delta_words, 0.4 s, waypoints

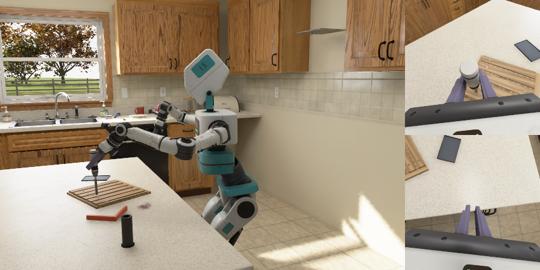R -338 424 2270, -41 91 -5, -12 0 99, 14. L -537 418 1682, -68 70 21, 25 -4 97, 32. Base. Camera 594, 0 16 99, 100 1 0

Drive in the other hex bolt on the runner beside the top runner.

R right 0 L right 10 down 9 near 2 tipnear 2 close 32 B500500500
